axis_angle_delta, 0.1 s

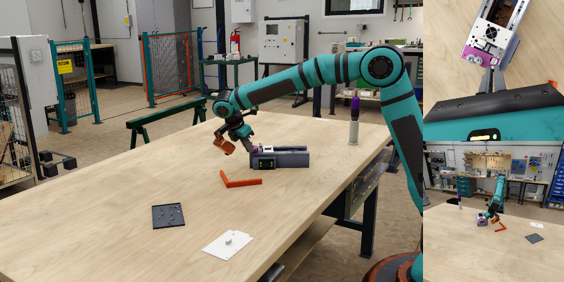R 760 -89 840, -26 -39 -88, -85 52 1, 6. Base. Camera 182 1325 1361, 45 -84 -30, -89 -45 -5

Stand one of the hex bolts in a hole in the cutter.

position: 0.0 0.0 0.0; rotation: -0.51 -0.85 0.11 0.3; gripper: 0.0
base: 0.0 0.0 0.0
